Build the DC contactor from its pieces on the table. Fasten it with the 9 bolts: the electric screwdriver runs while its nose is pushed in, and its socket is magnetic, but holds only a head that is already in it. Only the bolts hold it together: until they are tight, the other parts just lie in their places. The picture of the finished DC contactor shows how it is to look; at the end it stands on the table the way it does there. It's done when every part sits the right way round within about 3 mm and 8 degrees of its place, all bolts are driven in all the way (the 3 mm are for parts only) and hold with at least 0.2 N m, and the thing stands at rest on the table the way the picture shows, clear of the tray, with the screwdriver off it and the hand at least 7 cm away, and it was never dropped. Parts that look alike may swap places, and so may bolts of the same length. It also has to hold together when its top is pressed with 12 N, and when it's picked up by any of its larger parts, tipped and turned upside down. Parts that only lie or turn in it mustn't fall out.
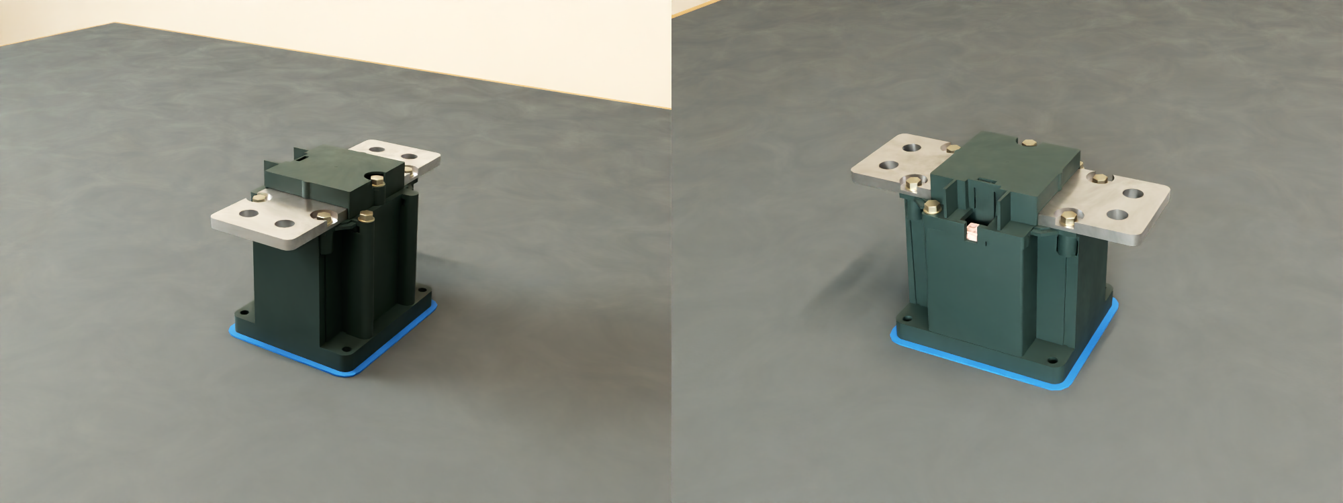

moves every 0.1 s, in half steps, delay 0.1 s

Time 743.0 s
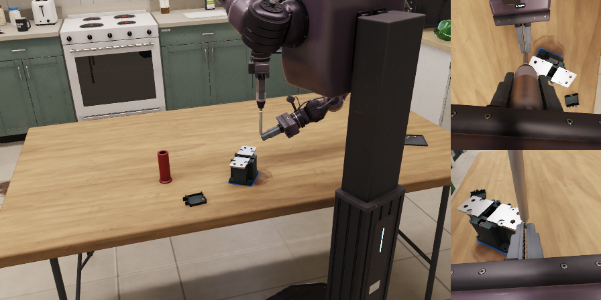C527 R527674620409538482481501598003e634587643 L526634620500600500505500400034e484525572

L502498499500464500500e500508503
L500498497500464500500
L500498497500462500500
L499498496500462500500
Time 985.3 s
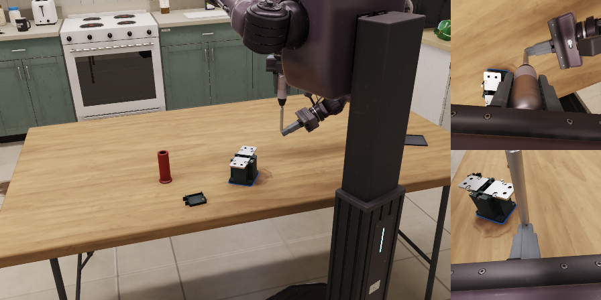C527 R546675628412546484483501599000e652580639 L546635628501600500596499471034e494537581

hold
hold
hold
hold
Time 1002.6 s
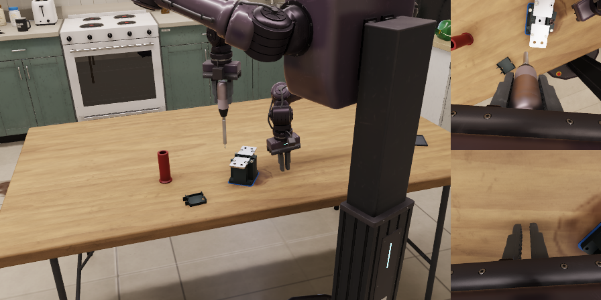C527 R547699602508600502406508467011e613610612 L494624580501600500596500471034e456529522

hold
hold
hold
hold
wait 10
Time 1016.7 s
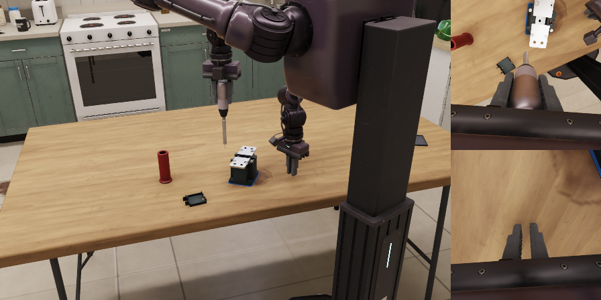C527 R552699594500600500435500576011e595580631 L494624580501600500596500471034e456529521

hold
hold
hold
hold
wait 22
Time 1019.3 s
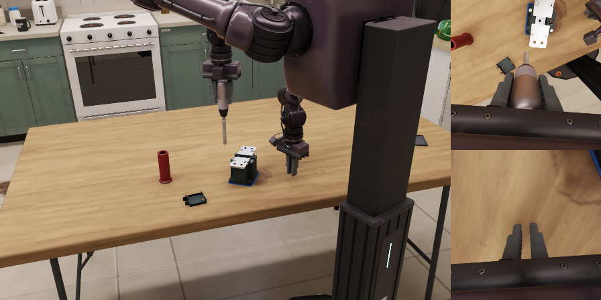C527 R552699594500600500435500576011e595580631 L494624580501600500596500471034e456529521

hold
hold
hold
hold
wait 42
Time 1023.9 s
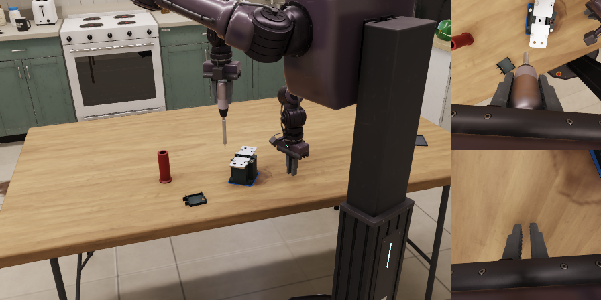C527 R552699594500600500435500576011e595580631 L494624580501600500596500471034e456529521

hold
hold
hold
hold
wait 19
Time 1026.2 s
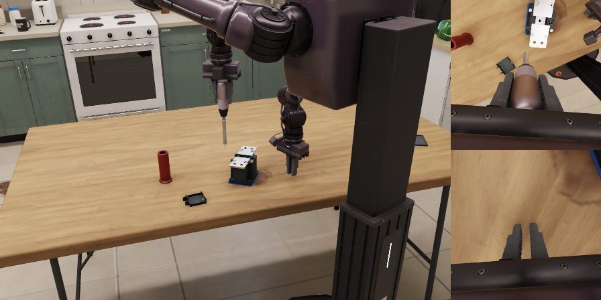C527 R552699594500600500435500576011e595580631 L494624580501600500596500471034e456529521

hold
hold
hold
hold
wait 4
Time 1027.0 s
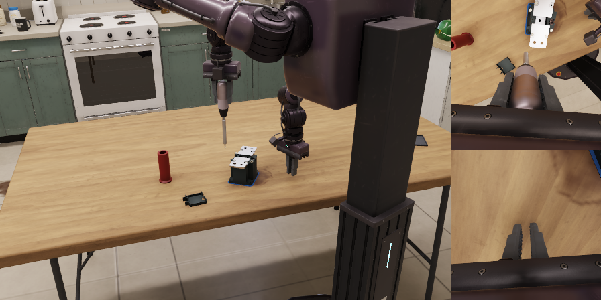C527 R552699594500600500435500576011e595580631 L494624580501600500596500471034e456529521

hold
hold
hold
hold
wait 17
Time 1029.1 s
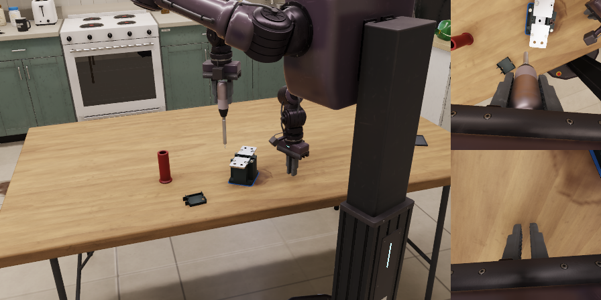C527 R552699594500600500435500576011e595580631 L494624580501600500596500471034e456529521

hold
hold
hold
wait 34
R503500498501504502500
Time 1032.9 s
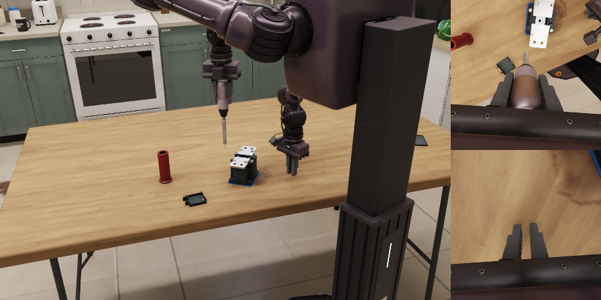C527 R552699594500600500435500576011e595580631 L494624580501600500596500471034e456529521

R509500496501510502500
R515498494500522500500
R523496491500536500500
R532494487500552500500
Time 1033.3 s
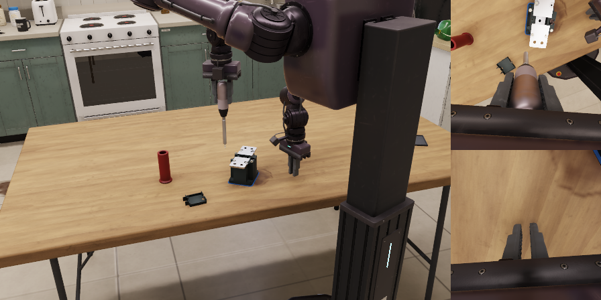C527 R554699593500600500446500584011e597581631 L494624580501600500596499471034e456529521

R543494485500566500500
R548494481500576500500
R551492482500580500500
R552492483500582500500
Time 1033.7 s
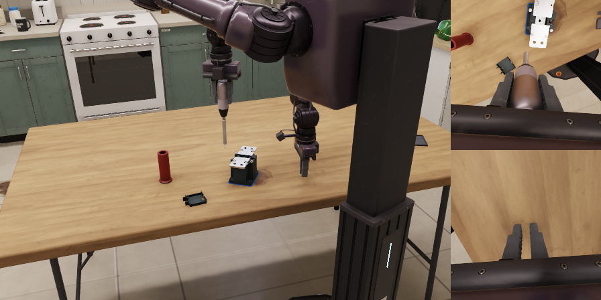C527 R564698589500600500495500600011e608584632 L494624580501600500596499471034e456529521

R552494481500582500500
R554494479500582500500
R552494481500582500500
R551494482502582499500
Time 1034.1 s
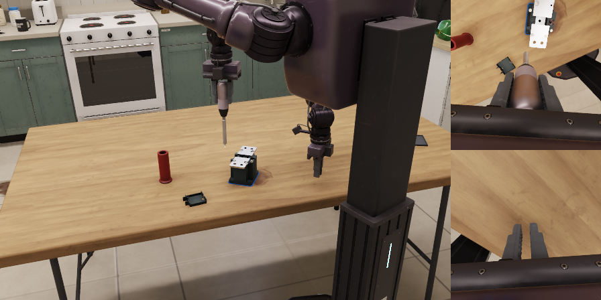C527 R575696585500600500556500583011e623588630 L494624580501600500596500471034e456529521

R550494480502582499500
R550494480500582500500e557496484
R550494480501582502500
R550494480500582500500
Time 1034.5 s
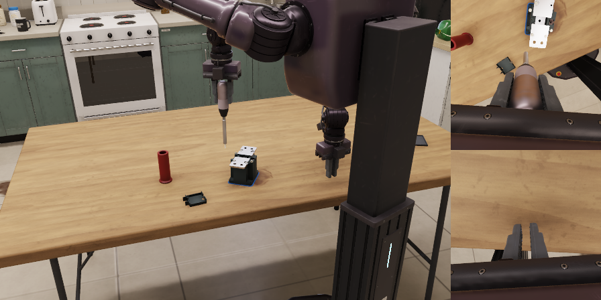C527 R586695581500600500594500534011e637588626 L494624580501600500596500471034e456529522

R549494483500582500500
R549492483500582500500
R550492480500582500500
R548494481500582500500e546478482
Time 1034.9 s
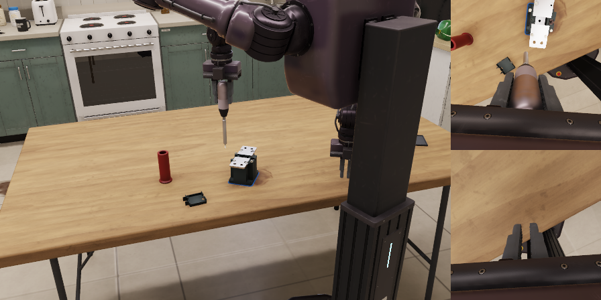C527 R597693577501600500596499471011e650586621 L494624580501600500596500471034e456529522

R550494480500582500500
R551492482500582500500
R551492479500582500500 L500496497
R548494478500580500500
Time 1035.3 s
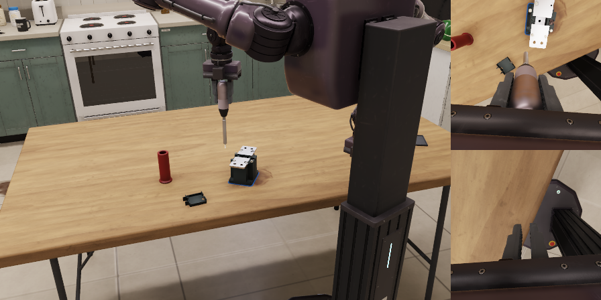C527 R608692574501600499559499419011e661580616 L494624580501600500596500471034e456529522

R547498480500574500500
R542506483503564500500
R531516485503552500500
R522524490500536500500
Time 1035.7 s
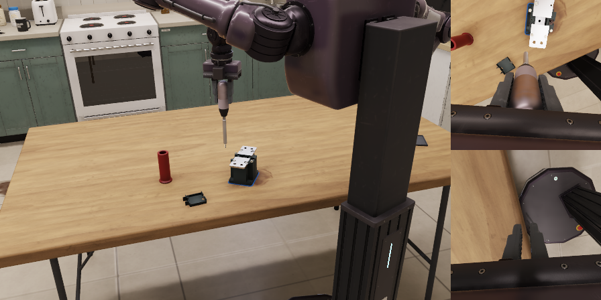C527 R617693570500600500509500400011e668576611 L494624580501600500596500471034e456529522

R513526494498520501500
R505524497500508500500
R503518498
R502510499500500500500
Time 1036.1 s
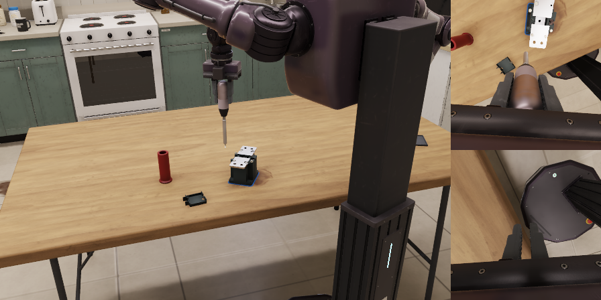C527 R620698569500600500495500400011e667578610 L494624580501600500596500471034e456529522

R502504499
hold
hold
hold
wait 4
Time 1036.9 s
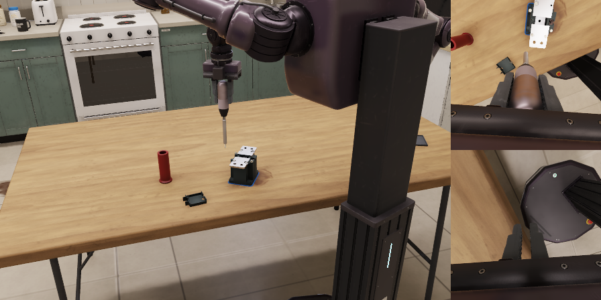C527 R620699569500600499495499400011e667579610 L494624580501600500596500471034e456529522

hold
hold
hold
hold
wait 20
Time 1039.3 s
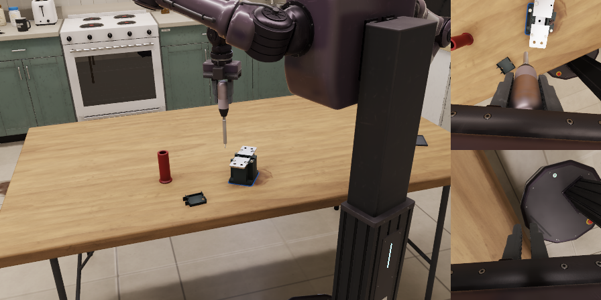C527 R620699569500600499495499400011e667579610 L494624580501600500596500471034e456529522

hold
hold
hold
hold
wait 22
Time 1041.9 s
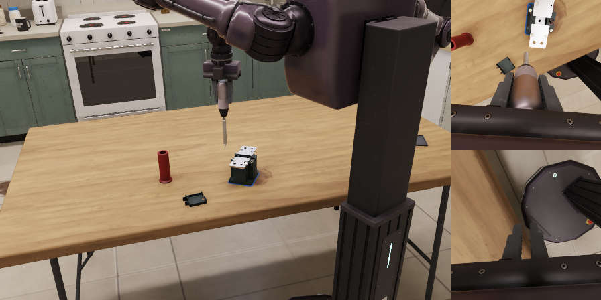C527 R620699569500600499495499400011e667579610 L494624580501600500596500471034e456529522

hold
hold
hold
hold
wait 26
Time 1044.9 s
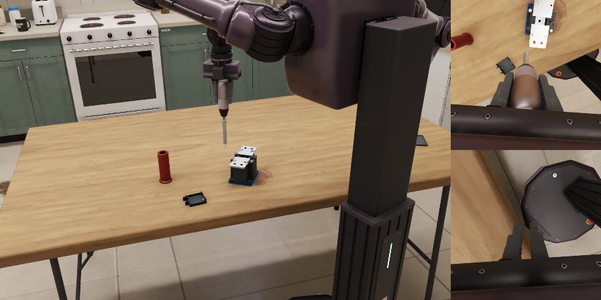C527 R620699569500600499495499400011e667579610 L494624580501600500596500471034e456529522

hold
hold
hold
hold
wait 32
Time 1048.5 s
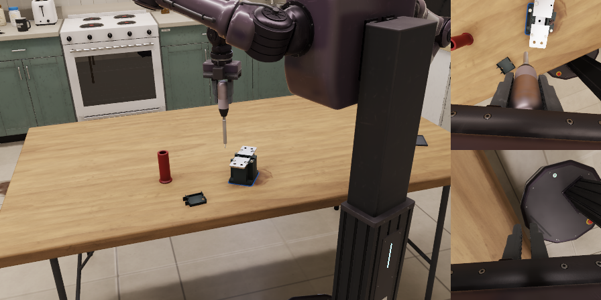C527 R620699569500600499495499400011e667579610 L494624580501600500596500471034e456529522

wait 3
R494498495500494500500
R485498493500486500500e487510509
R470498489500474500500
R453498484500460500500
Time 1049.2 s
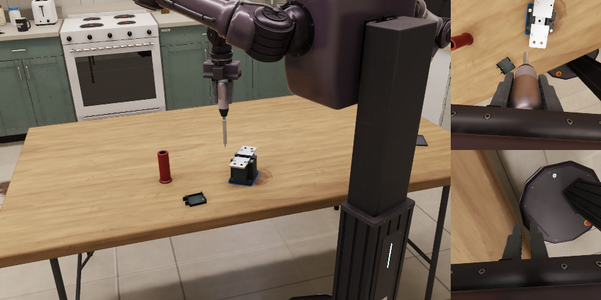C527 R618699568500600499500499400011e666580611 L494624580501600500596500471034e456529522

R436498479500444500500
R426496474500430500500
R418492474500424500500
R414488475500422500500e420556512
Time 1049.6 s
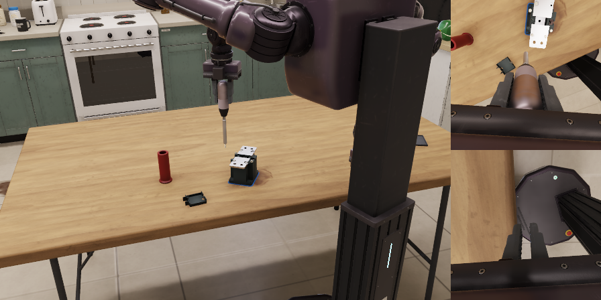C527 R605699565500600499541499409011e657590614 L494624580501600500596500471034e456529522

R412488476501422502500
R412488476500422500500
R414490475500422500500
R412492476500420500500e385548490
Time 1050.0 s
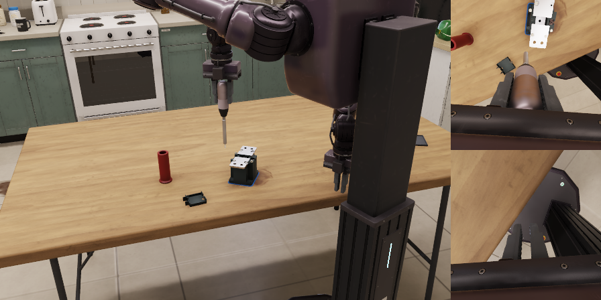C527 R585696560500600499586500448011e638602615 L494624580501600500596500471034e456529522

R411494474500420500500
R413494473500422500500
R416492474502422499500
R420488476502420499500
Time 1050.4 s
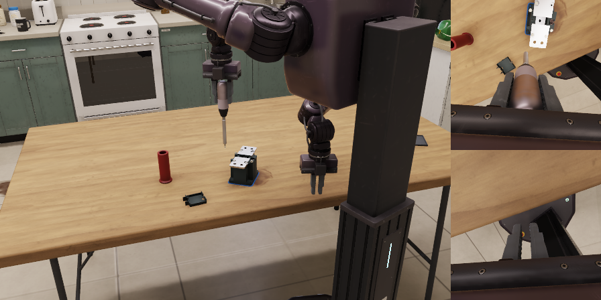C527 R565695555500600499600500508011e613610613 L494624580501600500596500471034e456529522

R418488474500420500500
R417490472500422500500
R417488472500422500500e387458481
R418488474498422501500
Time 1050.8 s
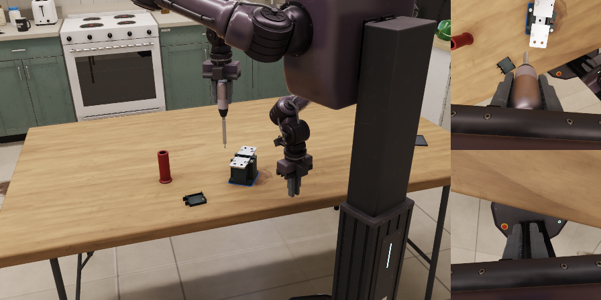C527 R546693549501600500577499564011e590609607 L494624580501600500596500471034e456529522

R423494481498424501500
R431500482500430500500
R443506484501442502500
R456514487500456503500
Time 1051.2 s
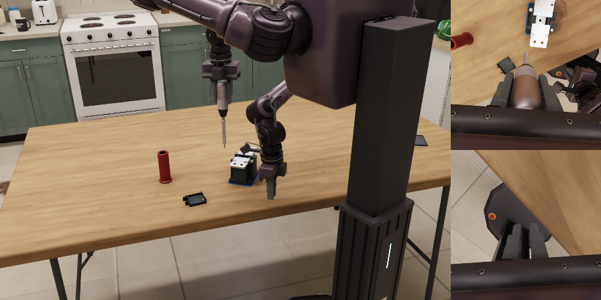C527 R528692545501600500529500596011e570601601 L494624580501600500596499471034e456529522

R474522491498474501500
R488524494498488501500
R498522497
R502516499501498502500
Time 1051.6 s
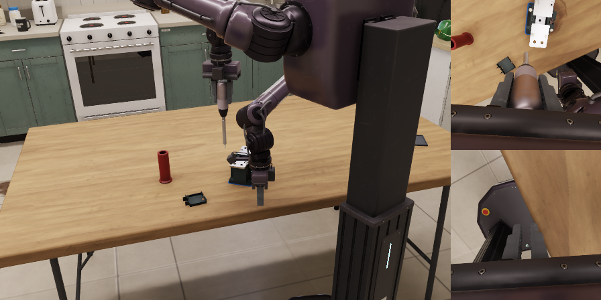C527 R521696543501600500507500600011e565599596 L494624580501600500596499471034e456529522

hold
hold
R503500500
hold
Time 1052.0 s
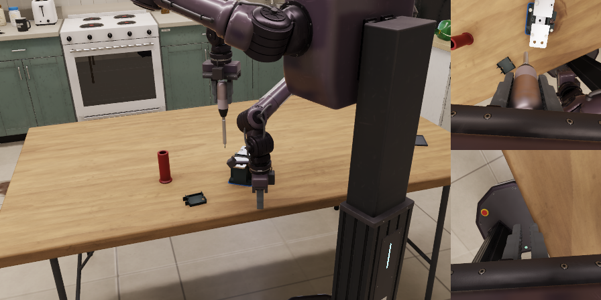C527 R521699542500600500506500600011e564600595 L494624580501600500596499471034e456529522

hold
hold
hold
hold
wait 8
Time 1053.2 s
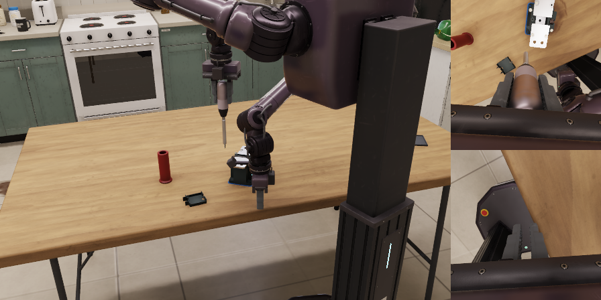C527 R521699543500600500506500600011e565600595 L494624580501600500596499471034e456529522

hold
hold
hold
hold
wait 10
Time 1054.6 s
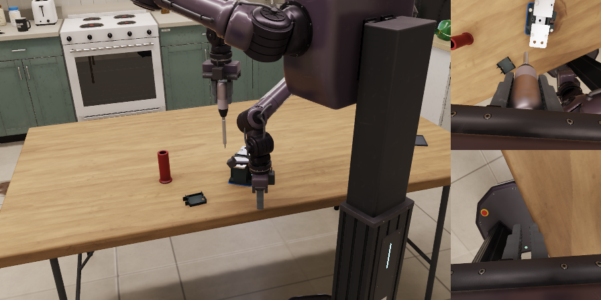C527 R521699543500600500506500600011e565600595 L494624580501600500596499471034e456529522

hold
hold
hold
hold
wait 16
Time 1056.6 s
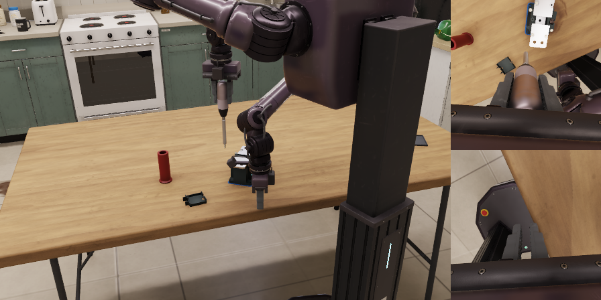C527 R521699543500600500506500600011e565600595 L494624580501600500596499471034e456529522

hold
hold
hold
hold
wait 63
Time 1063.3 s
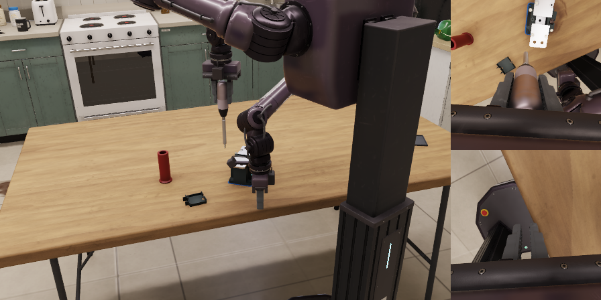C527 R521699543500600500506500600011e565600595 L494624580501600500596499471034e456529522

hold
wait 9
B498502502
B491508507
B479517516
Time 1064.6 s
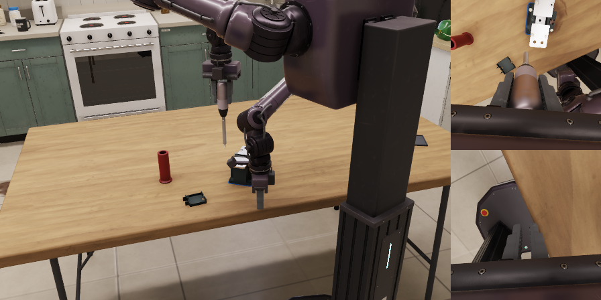C527 R521699542500600500505500600011e564600595 L494624580501600500596499471034e456529521

B468525525
B461531531
B457534534
B457534534
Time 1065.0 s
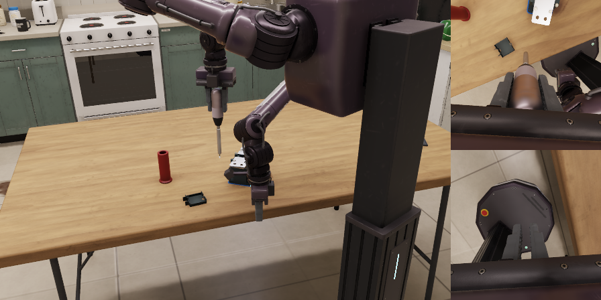C527 R519699522500600500499500600011e558600577 L489624558500600500598500478034e455529496

B462530530
B470524524
B481516516
hold
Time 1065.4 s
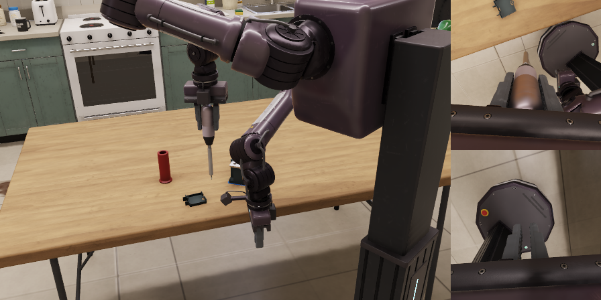C527 R518699494500600501489499599011e552600554 L484624526501600501599499487034e457529464

hold
hold
hold
hold
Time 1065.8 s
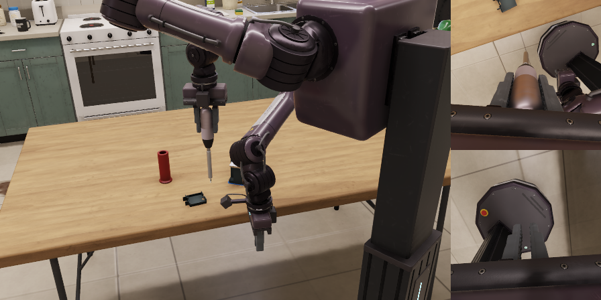C527 R518699493500600500488500599011e551600552 L484624525501600500599499488034e457529461

hold
hold
hold
hold
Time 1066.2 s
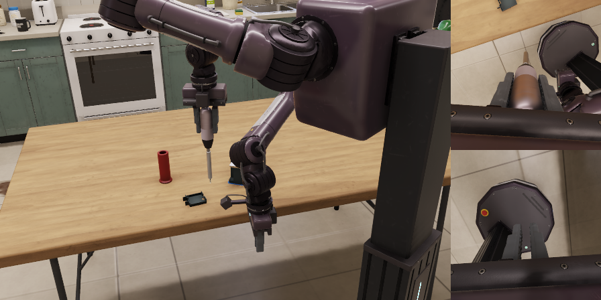C527 R518699491500600500488500599011e551600551 L484624523501600501599500489034e457529459

hold
hold
hold
hold
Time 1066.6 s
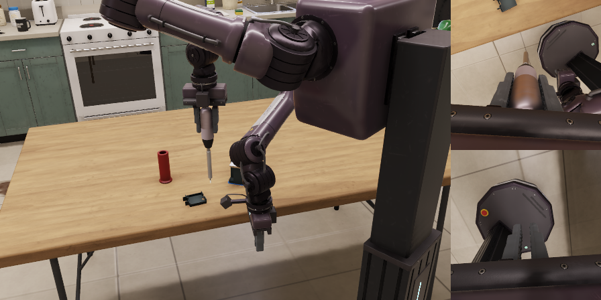C527 R518699492500600500488500599011e551600551 L484624524501600500599499488034e457529460

hold
hold
hold
hold
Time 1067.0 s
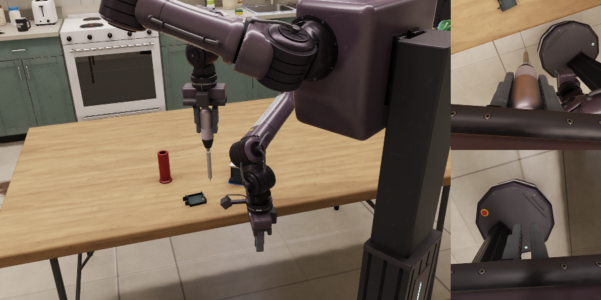C527 R518699492500600500488500599011e551600551 L484624524501600501599499488034e457529460

hold
hold
hold
hold
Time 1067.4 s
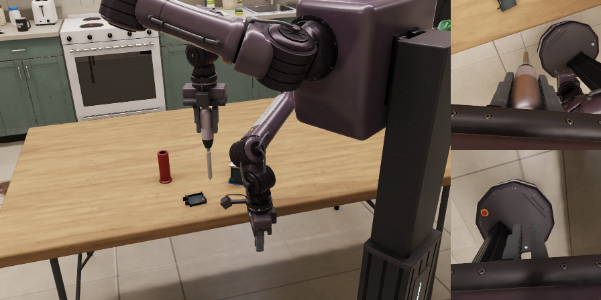C527 R518699492500600500488500599011e551600551 L484624524501600501599499488034e457529460

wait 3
R503498505500496500500 L497496500
R502496513500488500500 L487496499
R502494530500474500500 L469496505
R503492547500458500500 L452498512
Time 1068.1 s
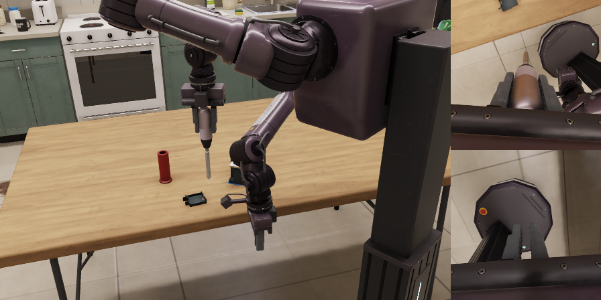C527 R518698493500600500484500599011e551599552 L482624524501600501599499488034e457529459

R505488563500442500500 L434498514
R507482576498426501500 L417496514
R506482586497418500500 L407494514e501498502
R505486591499414498500 L404494513
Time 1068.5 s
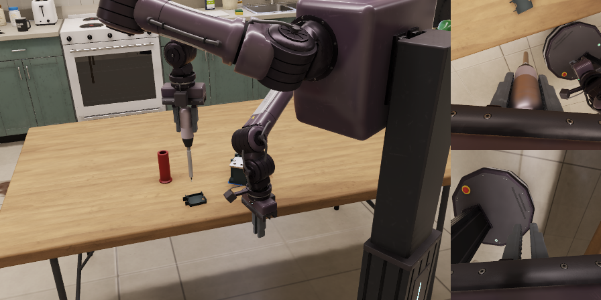C527 R518696507500600500443500582011e551591563 L467624527501600500599499488034e456530458

R504488593500414500500 L412496513
R505488591500418500500 L428498509
R503496578500430500500 L450496506
R502508559500446500500e514486524 L471494503
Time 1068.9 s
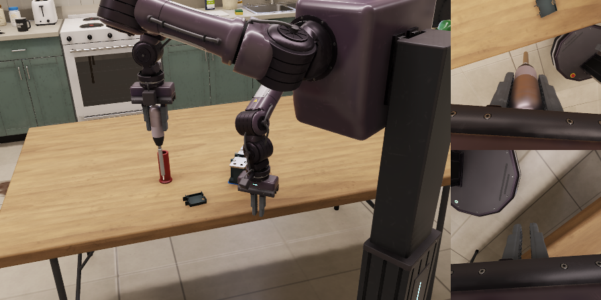C527 R519693527501600500405501531011e552577575 L447624530501600501599499488034e457531460

R503516539500462500500 L487494502
R505520521500478500500e509512503 L498494501
R504518509500490500500
R503516500
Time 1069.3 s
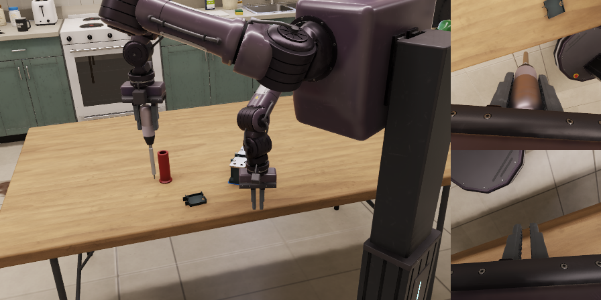C527 R519696537501600500400501501011e554576578 L442624531500600501599500488034e457531461

R502508499
R502502499
hold
hold
